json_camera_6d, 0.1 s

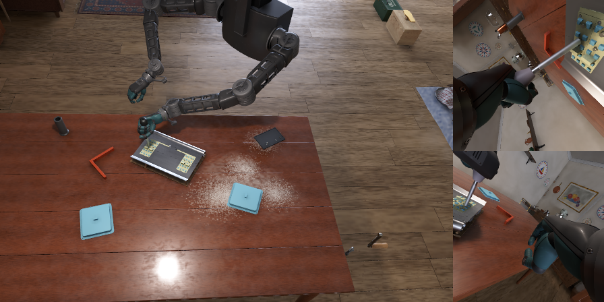R -489 -257 1791, -35 78 52, -55 27 -79, 2, tips 17 34 106, 18 60 108, 7 43 74, -10 40 66. L -394 -63 1562, -18 82 -55, 98 15 -9, 0, tips 36 -63 103, 20 -35 70, 5 -33 70, -9 -31 65. Base. Camera 1419, 8 -59 -80
{"right": {"position": [-0.489, -0.257, 1.791], "rotation": [0.754, 0.566, -0.334, -0.553, 0.272, -0.788], "gripper": 0.002, "thumb": [0.017, 0.034, 0.106], "index": [0.018, 0.060, 0.108], "middle": [0.007, 0.043, 0.074], "ring": [-0.010, 0.040, 0.066]}, "left": {"position": [-0.394, -0.063, 1.562], "rotation": [-0.011, 0.556, 0.831, 0.984, 0.155, -0.091], "gripper": 0.000, "thumb": [0.036, -0.063, 0.103], "index": [0.020, -0.035, 0.070], "middle": [0.005, -0.033, 0.070], "ring": [-0.009, -0.031, 0.065]}, "base": [0.000, 0.000, 0.000]}

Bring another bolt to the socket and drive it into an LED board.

{"right": {"position": [-0.489, -0.257, 1.791], "rotation": [0.754, 0.566, -0.334, -0.552, 0.272, -0.788], "gripper": 0.003, "thumb": [0.017, 0.034, 0.107], "index": [0.018, 0.060, 0.108], "middle": [0.007, 0.044, 0.073], "ring": [-0.010, 0.040, 0.066]}, "left": {"position": [-0.394, -0.063, 1.562], "rotation": [-0.011, 0.552, 0.834, 0.984, 0.155, -0.090], "gripper": 0.000, "thumb": [0.035, -0.064, 0.102], "index": [0.021, -0.045, 0.056], "middle": [0.005, -0.047, 0.061], "ring": [-0.009, -0.043, 0.051]}, "base": [0.000, 0.000, 0.000]}
